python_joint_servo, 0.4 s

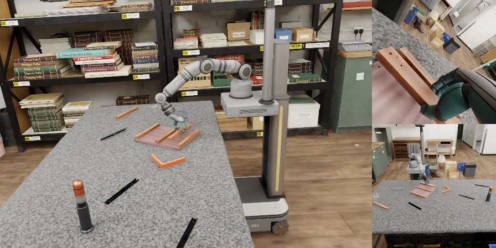R joints -26 68 -9 60 -144 -81 35, 449 233 53, 1 0 -100, -88 48 -1, 20, tips 13 23 105, 18 56 105, 2 56 105. Torso joints 572. Base. Camera 402 1899 743, 1 -93 -36, -100 2 -6
arm.servo_j([-0.459, 1.179, -0.153, 1.046, -2.515, -1.417, 0.610])
arm.gripper.move(0.020)
arm.move_thumb(0.013, 0.023, 0.105)
arm.move_index(0.018, 0.056, 0.105)
arm.move_middle(0.002, 0.056, 0.105)
torso.move(0.572)
base.move(0.000, 0.000, 0.000)

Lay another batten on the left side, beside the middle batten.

arm.servo_j([-0.471, 1.241, -0.187, 1.016, -2.482, -1.395, 0.571])
arm.gripper.move(0.005)
arm.move_thumb(0.013, 0.033, 0.102)
arm.move_index(0.017, 0.050, 0.104)
arm.move_middle(0.003, 0.051, 0.103)
torso.move(0.570)
